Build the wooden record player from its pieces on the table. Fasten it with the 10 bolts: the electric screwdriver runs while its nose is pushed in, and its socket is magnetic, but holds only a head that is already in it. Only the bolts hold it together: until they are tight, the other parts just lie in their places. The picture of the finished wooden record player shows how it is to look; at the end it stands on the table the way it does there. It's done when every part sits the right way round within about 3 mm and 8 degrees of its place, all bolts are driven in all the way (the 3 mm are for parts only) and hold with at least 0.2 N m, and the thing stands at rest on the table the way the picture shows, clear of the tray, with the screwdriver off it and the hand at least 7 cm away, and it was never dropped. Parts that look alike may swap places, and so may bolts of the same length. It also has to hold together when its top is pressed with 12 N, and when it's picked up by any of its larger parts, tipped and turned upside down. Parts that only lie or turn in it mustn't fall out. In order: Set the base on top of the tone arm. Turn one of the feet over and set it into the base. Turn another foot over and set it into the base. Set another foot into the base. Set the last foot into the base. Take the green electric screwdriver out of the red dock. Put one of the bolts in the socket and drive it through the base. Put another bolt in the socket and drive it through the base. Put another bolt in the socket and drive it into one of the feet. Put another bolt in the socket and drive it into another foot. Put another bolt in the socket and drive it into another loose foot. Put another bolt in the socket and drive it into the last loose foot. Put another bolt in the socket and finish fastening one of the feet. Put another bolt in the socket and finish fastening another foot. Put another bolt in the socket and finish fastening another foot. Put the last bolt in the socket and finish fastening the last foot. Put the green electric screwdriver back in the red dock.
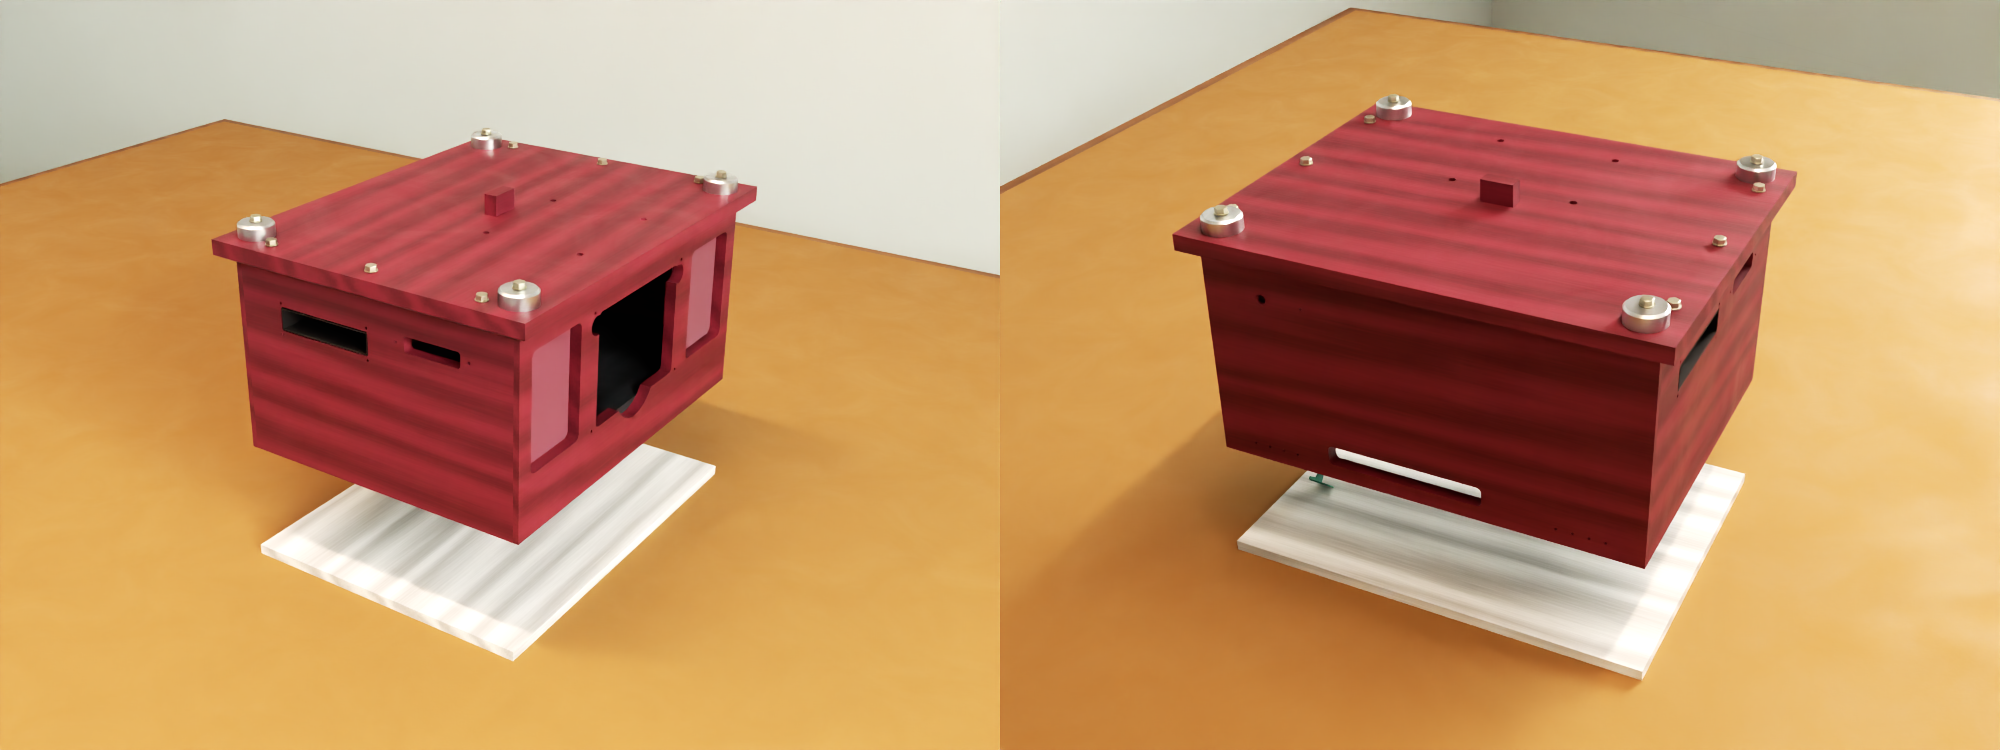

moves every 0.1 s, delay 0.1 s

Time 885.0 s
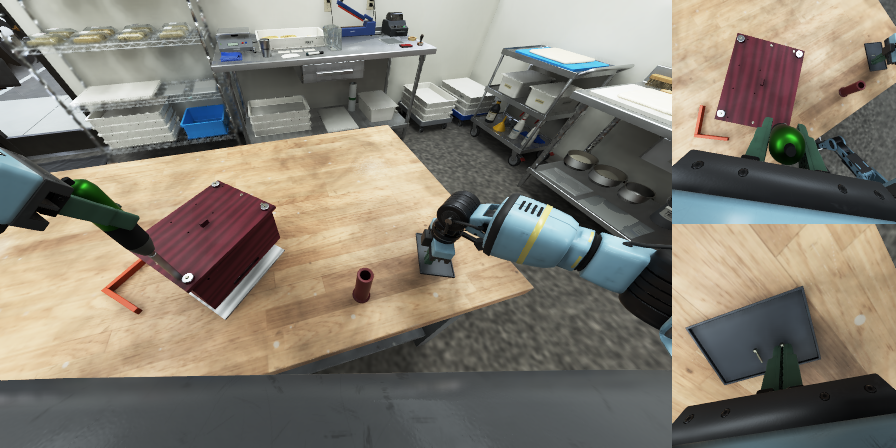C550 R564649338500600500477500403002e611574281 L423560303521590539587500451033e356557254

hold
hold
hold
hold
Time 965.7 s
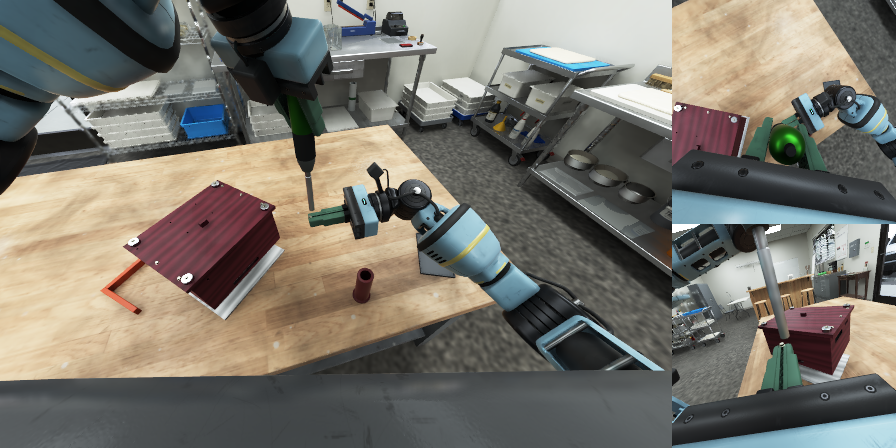C551 R481591328402508481481500598002e584601280 L485544333522590538587500451033e405529298

L497503495
L498504495
L498504496500499500500
L498504498
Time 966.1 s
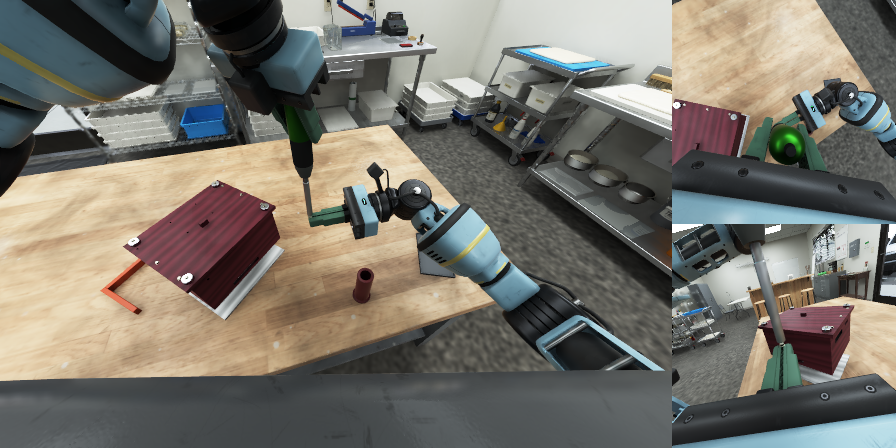C551 R481591328402508481481500598002e584601281 L484546331522590538587500451033e404530298

L499502500
L499501501
L499501500
L499501498
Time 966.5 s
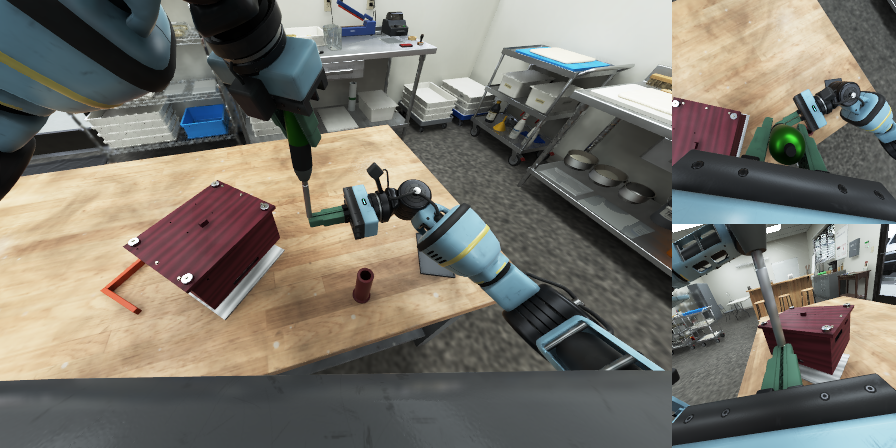C551 R481591328402509481481500598002e584601281 L483547331522590538588499452033e403531298

L500500497
L501500498500498501500
L501500499500494501500
L501500501499489500500
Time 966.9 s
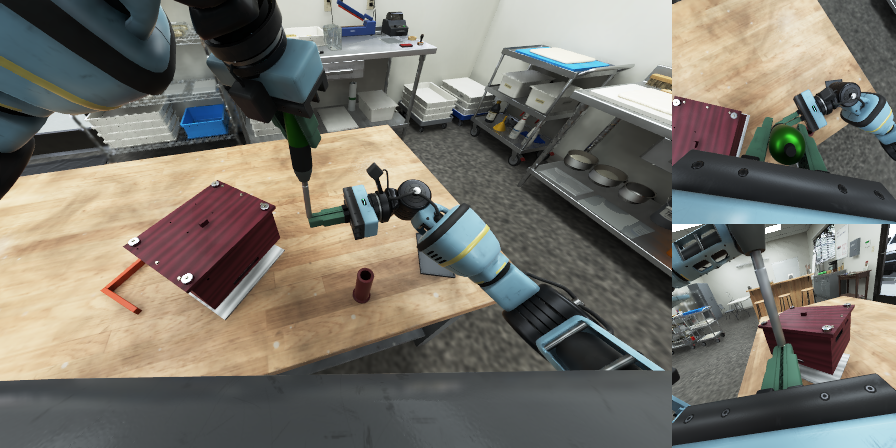C551 R481591328402509481481500598002e584601281 L483547331520590540589500454033e403531298

L500500502499484500500
L498500502500481500500
L497499501500480499500
L496499501500481499500
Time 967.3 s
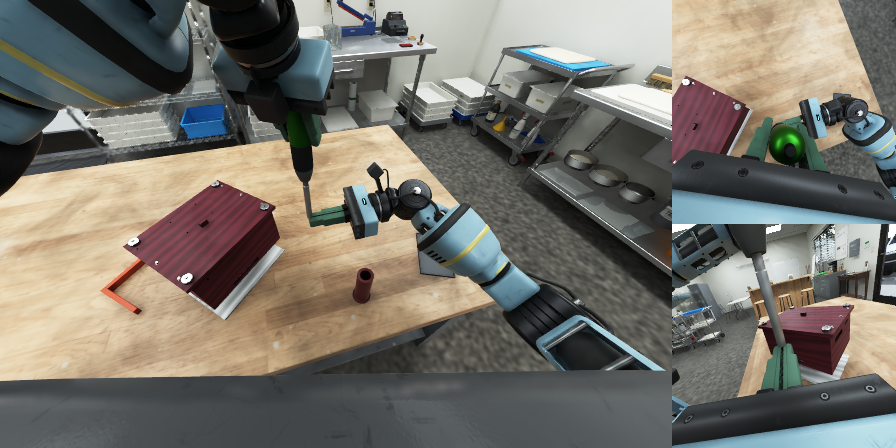C551 R481591328402508481481500598002e584601281 L483547331510590543597500477033e406528298

L497500500500481500500
L497500499500481500500
L498500498500481501500
L499500498500481501500
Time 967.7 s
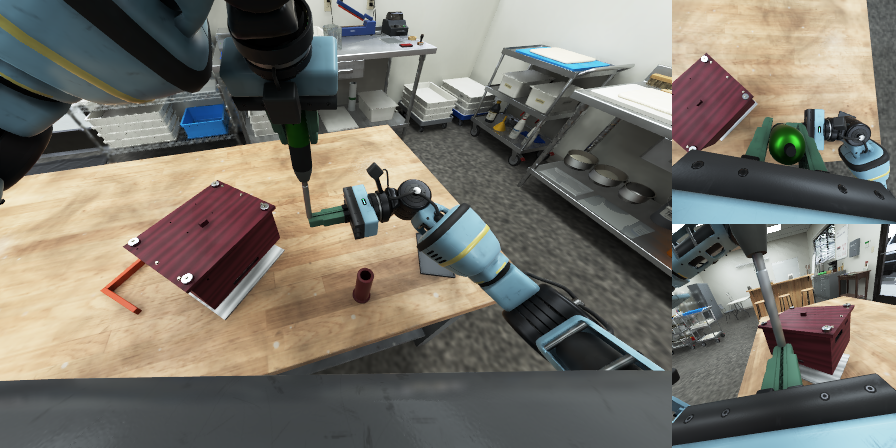C551 R481591328402508481481500598002e584601281 L481547331498590544600499506033e410526299

L499501499500481500500
L499500499500481500500
L498500500500481500500
L498500500500481500500
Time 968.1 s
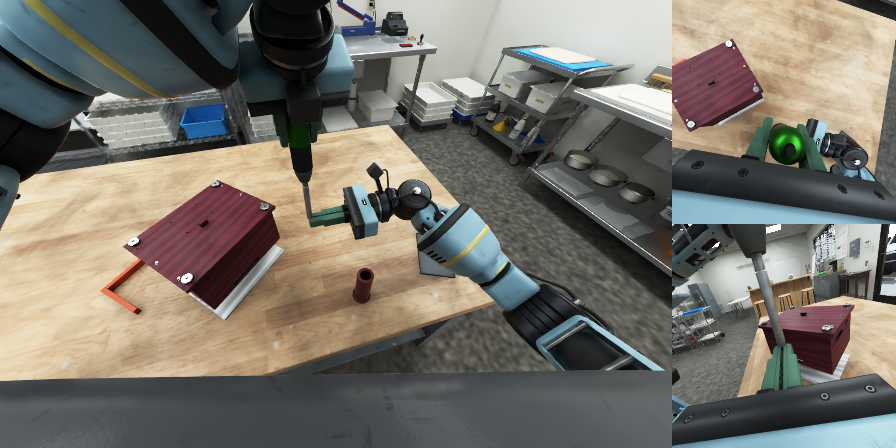C551 R481591328402509481481500598002e584601281 L481547331485589542594500534033e416524300

L498501499500480500500
L498500498500480500500
L498500498500481500500
L499500499500485500500
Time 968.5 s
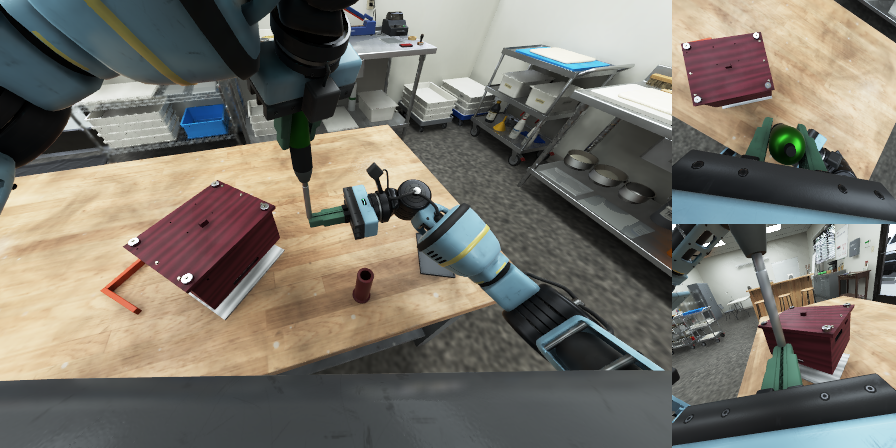C551 R481591328402509481481500598002e584601281 L480547331473590535580500561033e420519299

hold
L500501500500498500500
hold
hold
Le498496498
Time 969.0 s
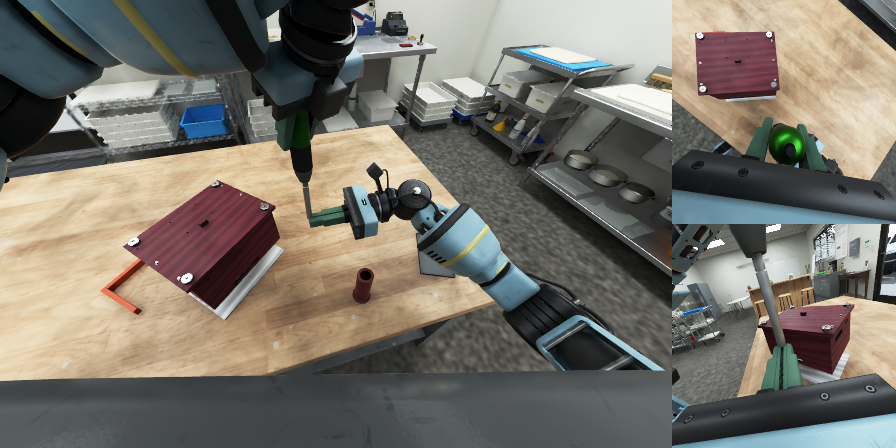C551 R481591328402509481481500598002e584600281 L480547331470590532573500569033e423516298

hold
hold
hold
L500500500
